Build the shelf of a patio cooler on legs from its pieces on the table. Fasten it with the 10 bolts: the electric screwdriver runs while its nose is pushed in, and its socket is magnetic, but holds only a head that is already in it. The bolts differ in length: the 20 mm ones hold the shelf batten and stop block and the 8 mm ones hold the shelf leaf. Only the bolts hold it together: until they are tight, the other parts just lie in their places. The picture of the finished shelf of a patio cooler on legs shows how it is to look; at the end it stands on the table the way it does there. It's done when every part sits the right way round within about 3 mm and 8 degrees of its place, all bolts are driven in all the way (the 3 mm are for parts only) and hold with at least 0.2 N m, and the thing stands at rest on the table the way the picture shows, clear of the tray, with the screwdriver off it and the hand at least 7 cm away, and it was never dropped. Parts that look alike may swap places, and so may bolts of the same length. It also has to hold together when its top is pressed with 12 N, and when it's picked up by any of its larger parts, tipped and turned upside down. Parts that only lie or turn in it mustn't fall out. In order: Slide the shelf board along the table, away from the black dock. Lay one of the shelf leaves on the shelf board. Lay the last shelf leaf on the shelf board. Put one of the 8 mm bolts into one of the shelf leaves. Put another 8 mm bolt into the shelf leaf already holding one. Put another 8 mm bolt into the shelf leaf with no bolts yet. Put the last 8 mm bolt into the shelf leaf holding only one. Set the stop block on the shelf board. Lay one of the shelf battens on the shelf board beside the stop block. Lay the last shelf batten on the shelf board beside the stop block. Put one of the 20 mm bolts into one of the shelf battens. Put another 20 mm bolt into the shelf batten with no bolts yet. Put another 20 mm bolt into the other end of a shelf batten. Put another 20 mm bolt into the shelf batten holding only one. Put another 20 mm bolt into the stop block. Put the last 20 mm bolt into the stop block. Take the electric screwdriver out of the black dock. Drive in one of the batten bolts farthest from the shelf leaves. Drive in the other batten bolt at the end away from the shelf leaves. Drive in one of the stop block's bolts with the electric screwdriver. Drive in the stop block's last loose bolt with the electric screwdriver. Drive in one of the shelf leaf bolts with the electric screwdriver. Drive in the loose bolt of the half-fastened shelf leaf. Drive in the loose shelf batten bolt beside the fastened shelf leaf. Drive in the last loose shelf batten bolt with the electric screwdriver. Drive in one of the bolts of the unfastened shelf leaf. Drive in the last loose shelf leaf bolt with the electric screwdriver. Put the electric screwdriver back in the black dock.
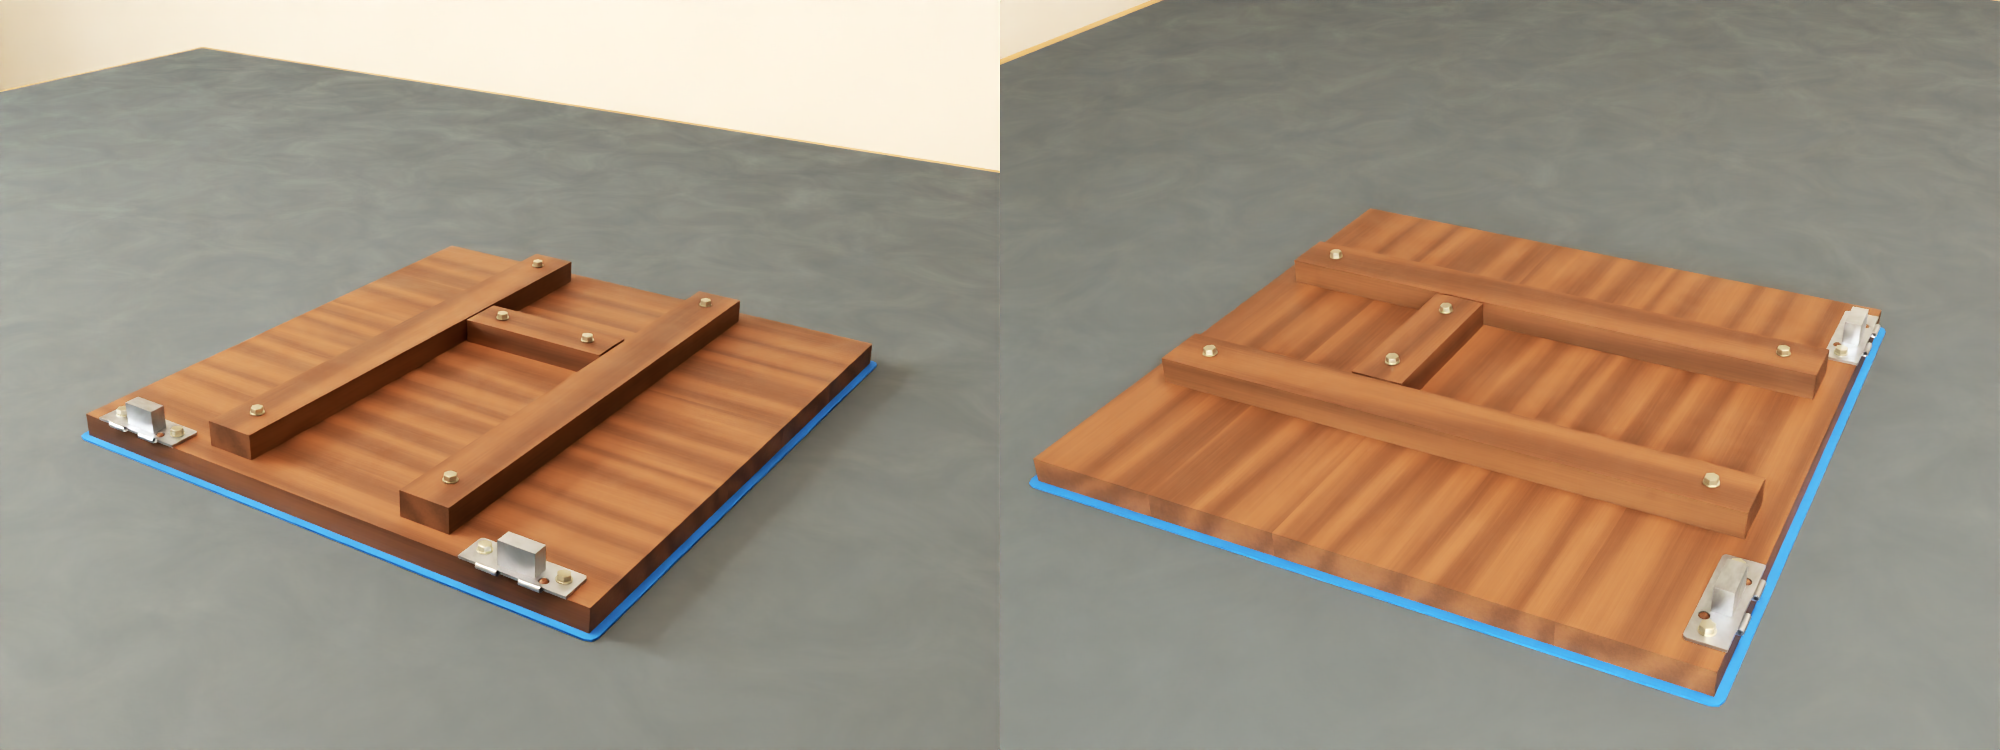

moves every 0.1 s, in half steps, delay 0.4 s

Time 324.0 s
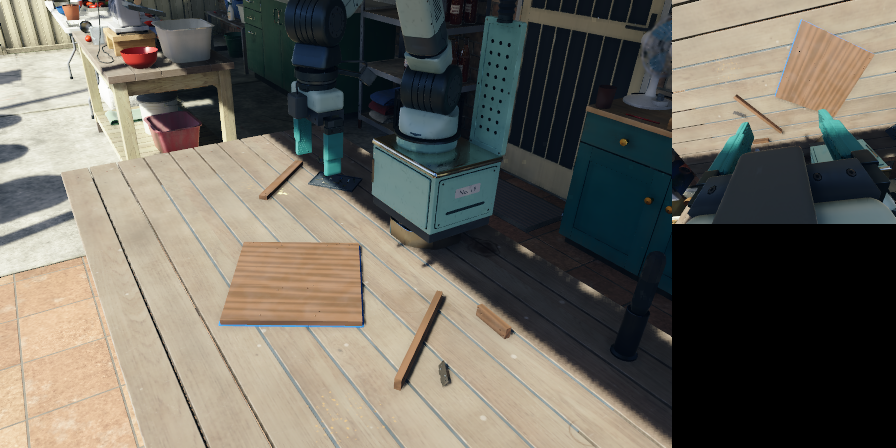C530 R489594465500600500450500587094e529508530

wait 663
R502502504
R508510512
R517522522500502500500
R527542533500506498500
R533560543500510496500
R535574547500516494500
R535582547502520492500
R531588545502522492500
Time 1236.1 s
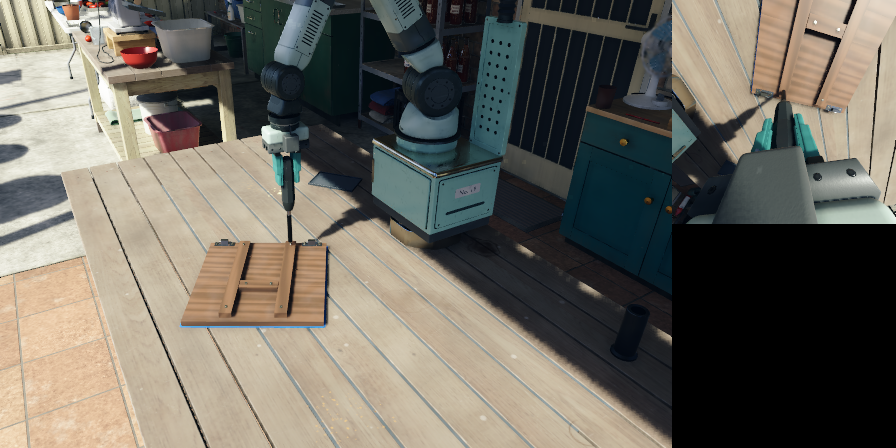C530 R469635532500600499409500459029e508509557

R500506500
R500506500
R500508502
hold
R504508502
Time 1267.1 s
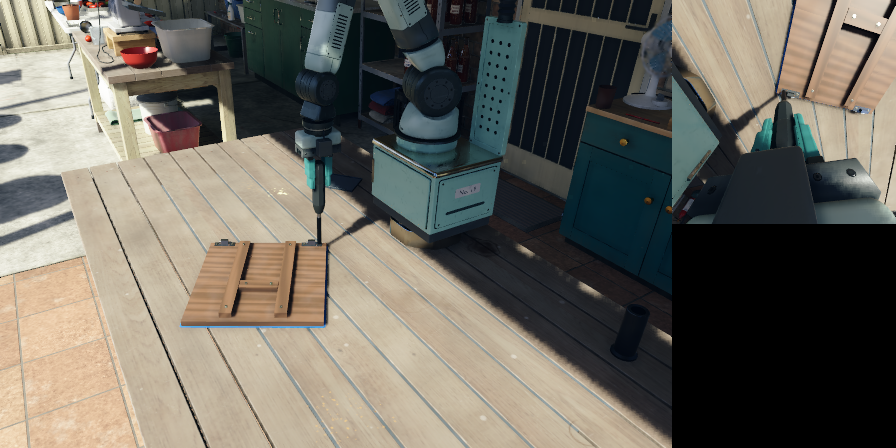C530 R486640537500600499409500459030e514507558

hold
hold
hold
hold
hold
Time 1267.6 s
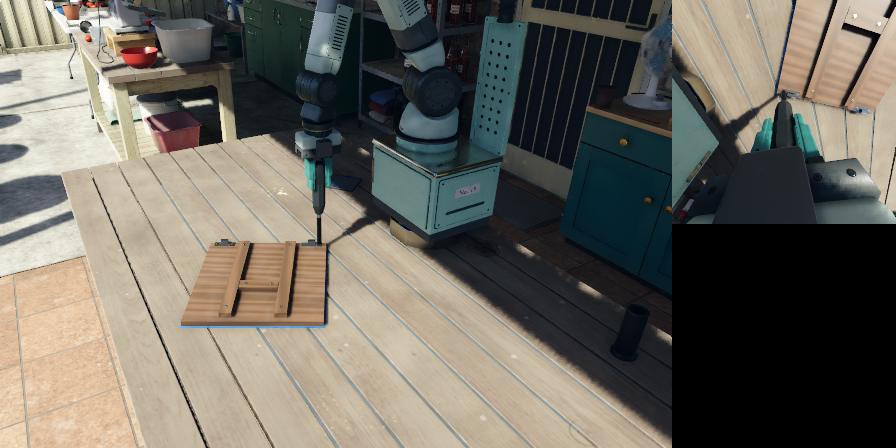C530 R486640537500600499409499460030e513507558

hold
hold
hold
R502506500
R500508500
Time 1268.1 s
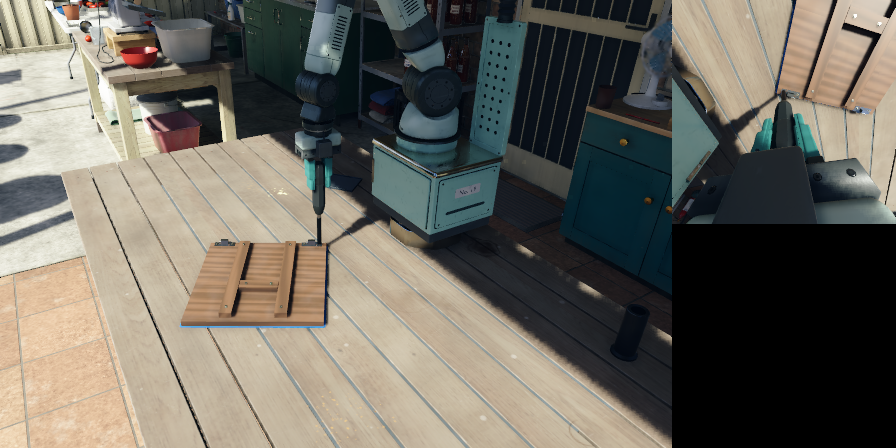C530 R486640537500600499409500460030e513507558

hold
hold
hold
hold
hold
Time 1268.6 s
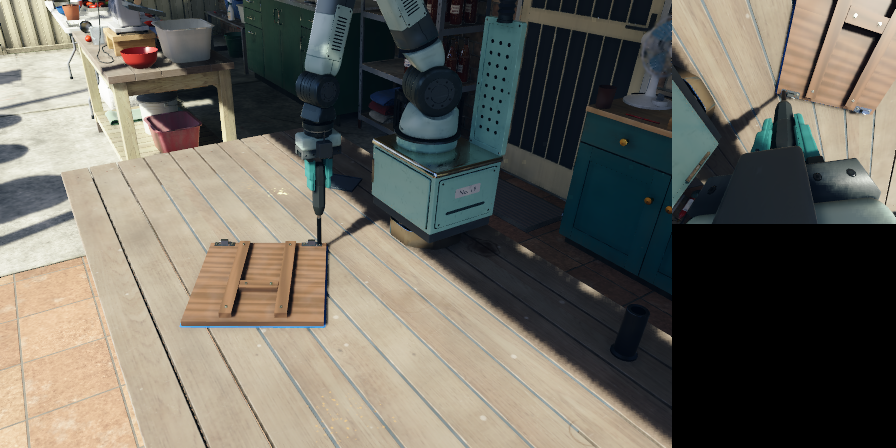C530 R486641537500600499409500460030e513507558

hold
hold
hold
R502506500
hold
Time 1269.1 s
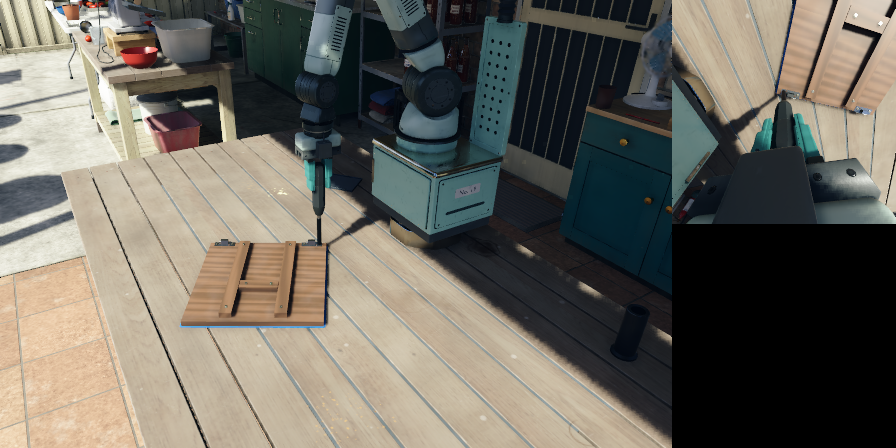C530 R486641537500600499409500460030e512507558

hold
hold
hold
R502506498
hold
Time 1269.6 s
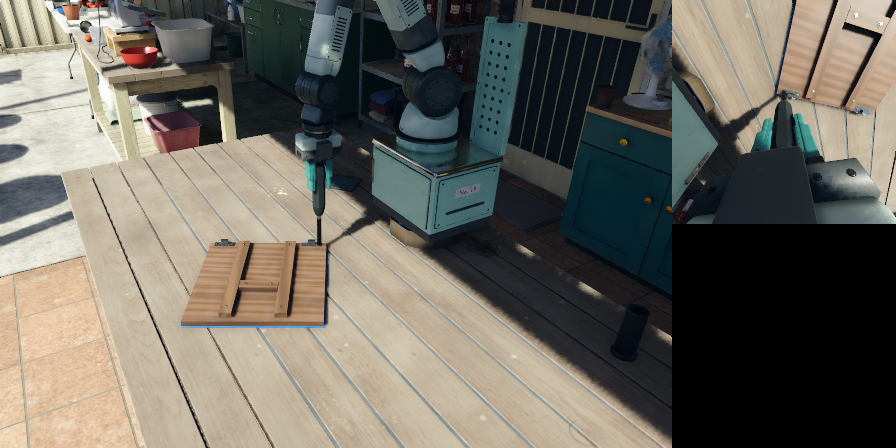C530 R486641537500600499409499459030e512507557

hold
R500506500
hold
hold
R502506500
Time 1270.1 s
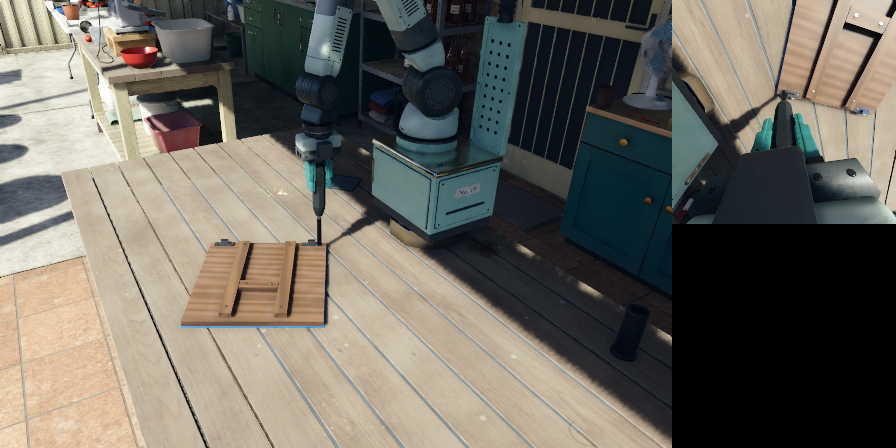C530 R486641537500600499409499460030e512507557

hold
hold
hold
hold
hold
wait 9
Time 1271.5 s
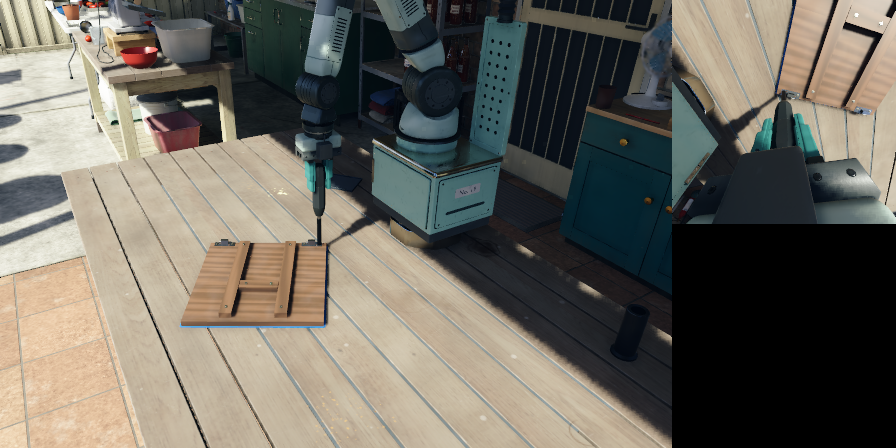C530 R486641537500600499409499460030e512507557

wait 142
R502500500
R502486500
R506468494
R517450478
R529440457
R547442437
R560454423
R566466416
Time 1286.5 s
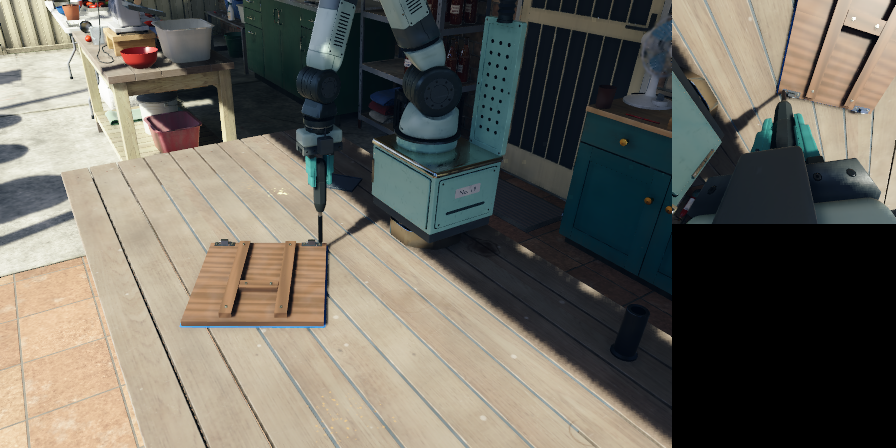C530 R488635535500600499409500460029e518504559

R566474414
R568476416
R572476418
R574476422
R574478424
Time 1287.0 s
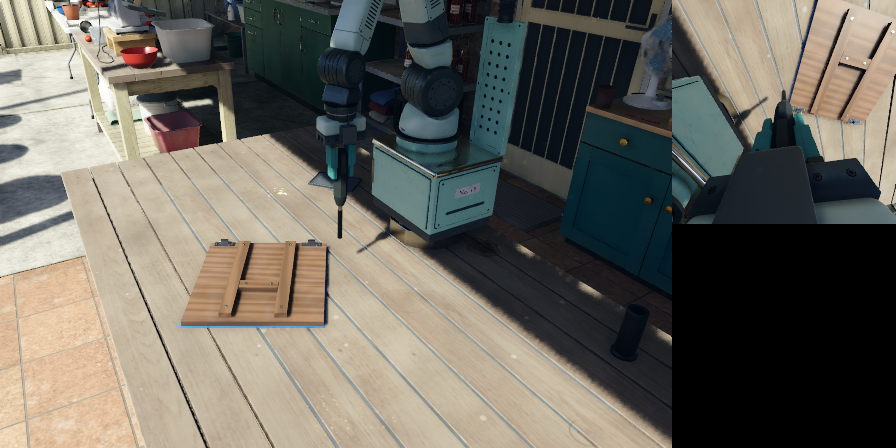C530 R501625518500600499409499460029e531500557

R578480426
R580480426
R584480428
R586480432
R588484434
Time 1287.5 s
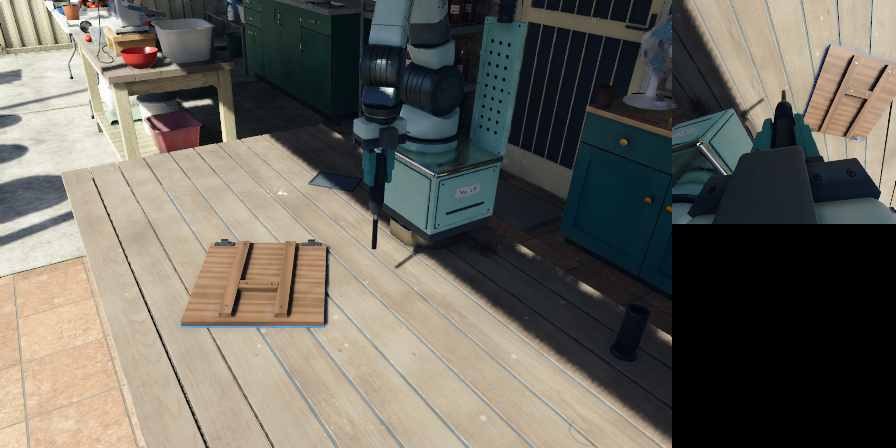C530 R520619497500600499409499460029e537500551

R589486438
R589486442
R591484444
R593484448
R597484450
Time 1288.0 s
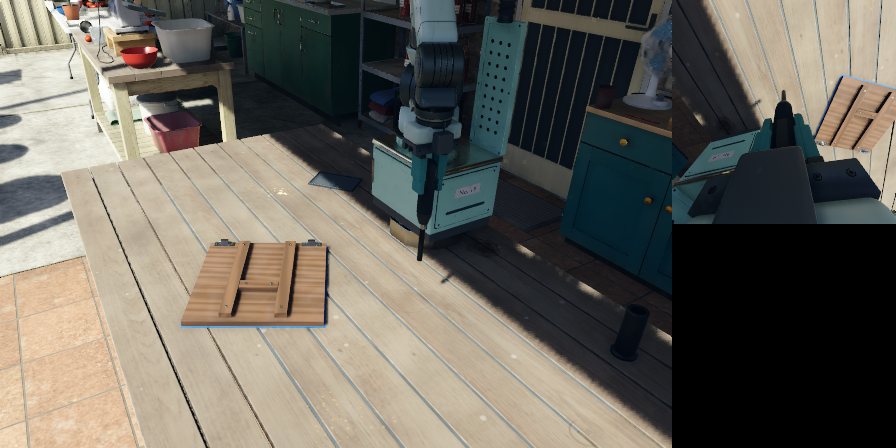C530 R544614478499600499408499460029e539502540

R601486450
R601488454
R603486456
R603484460
R603486464
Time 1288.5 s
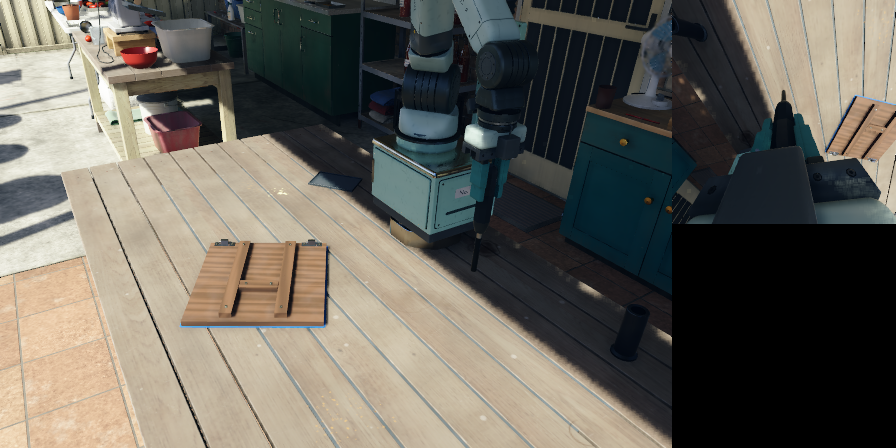C530 R569610464499600499408499460029e543507527

R605490467502500498500
R605488471
R603488474
R607490473
R605496473
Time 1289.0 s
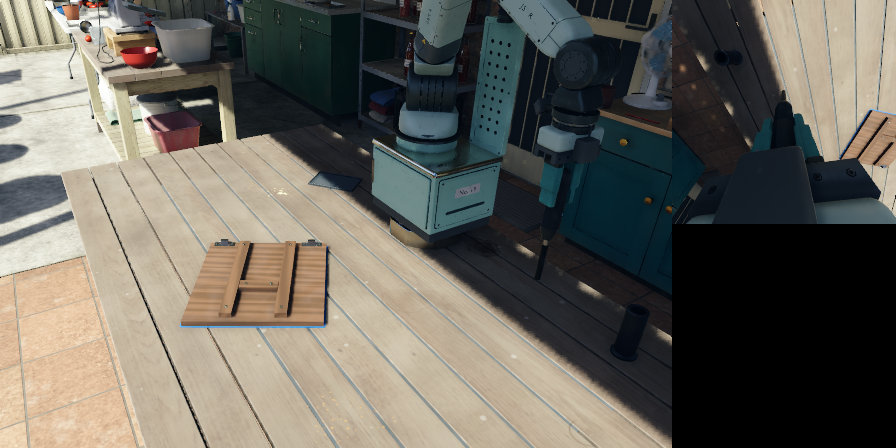C530 R597607453500600499408500460029e554514514

R605502475
R594514480
R576528488
R548546493
R522566495
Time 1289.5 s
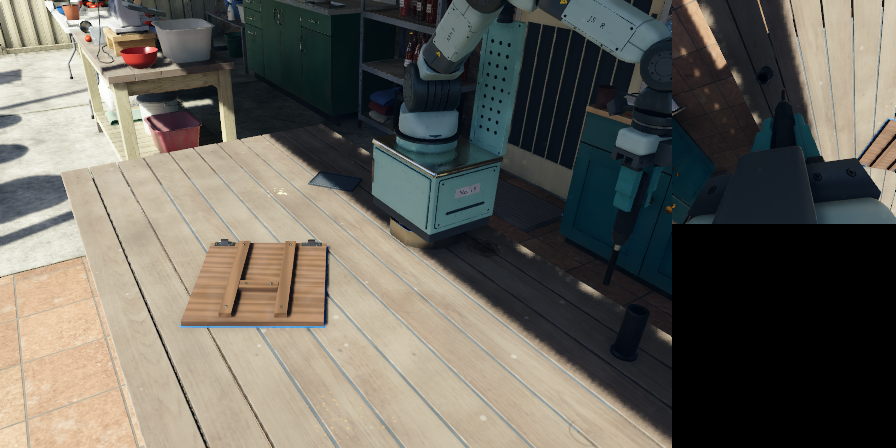C530 R624606446500600500408500460029e570526503

R506582500
R500594500
R502592498
R502578500
R500552502
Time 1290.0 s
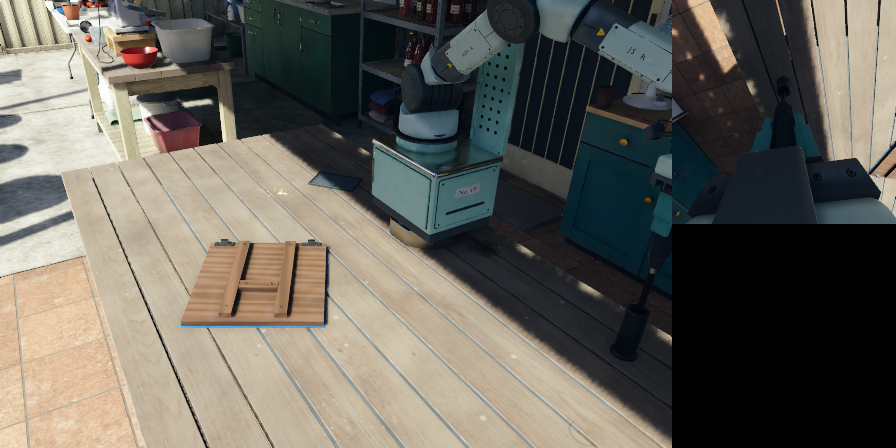C530 R636618444500600500408500460029e578534498

R498532502
R500516500
hold
hold
hold
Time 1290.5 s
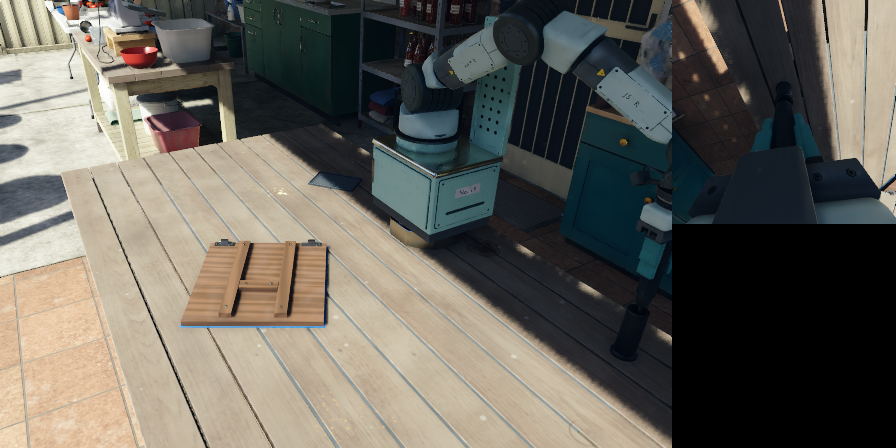C530 R636638444500600500408500460029e581543493

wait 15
R498500500
R500502500
R500504500
R500506500
R500508502
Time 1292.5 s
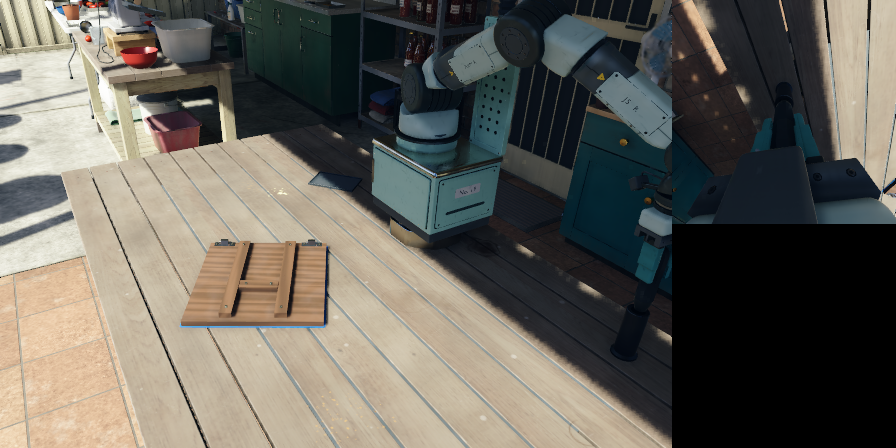C530 R636639444500600500408500460029e581543493

R500508502
R502506500
hold
R500502500500500500521
R500502500
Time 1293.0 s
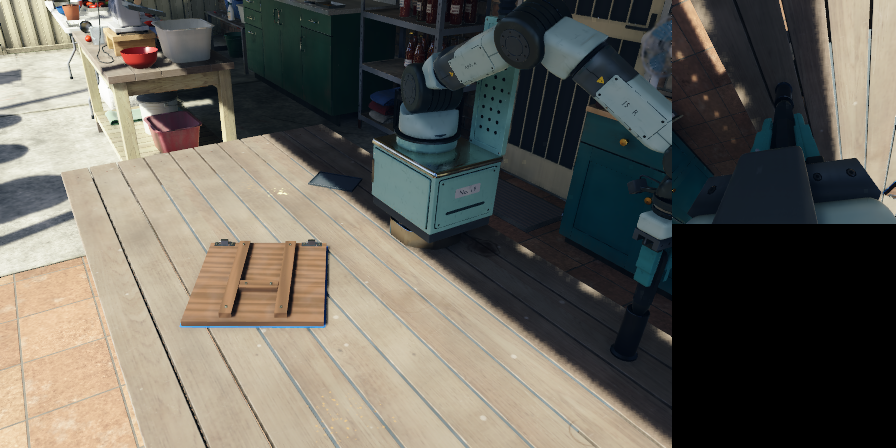C530 R636641444500600500408500460029e582544492

hold
hold
hold
hold
hold
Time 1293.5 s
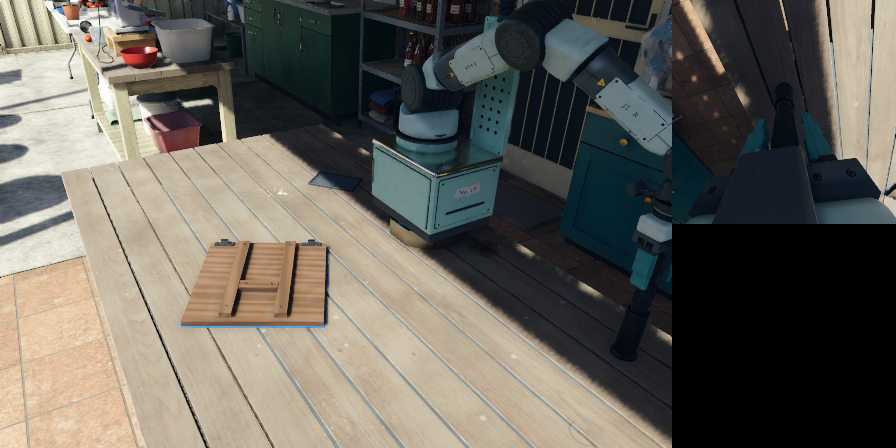C530 R636642444500600500408500460050e582545492

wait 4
R500498500
R500488500
R500472500
R500452500
R500440500
R500438500
R500446500
R500462500
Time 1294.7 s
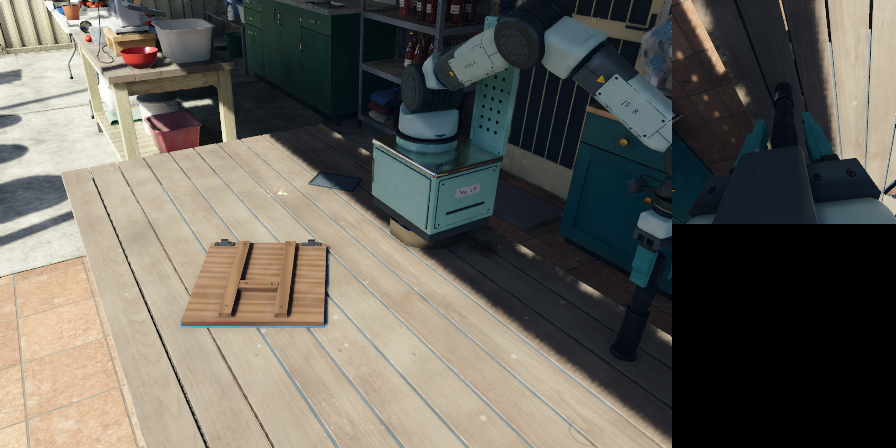C530 R636638444500600500408500460050e581542493

R500476500
R500488500
hold
hold
hold
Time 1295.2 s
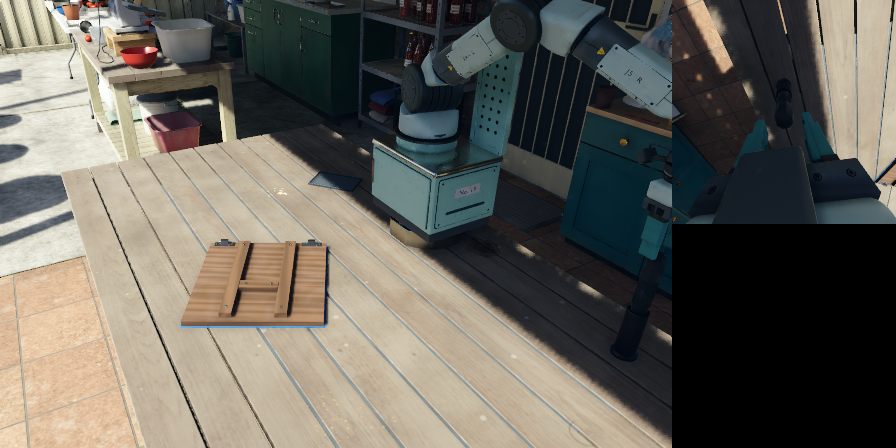C530 R636625444500600500408500460050e580537496

hold
hold
hold
hold
hold
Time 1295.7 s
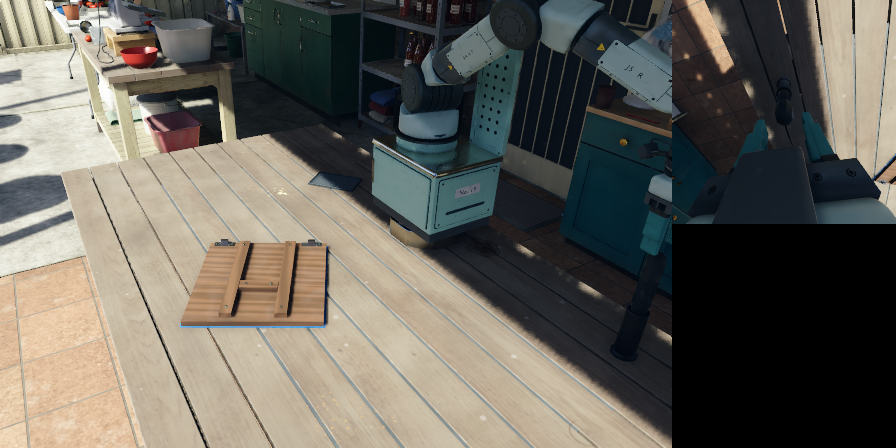C530 R636624444500600500408500460050e580537496

hold
hold
hold
hold
hold
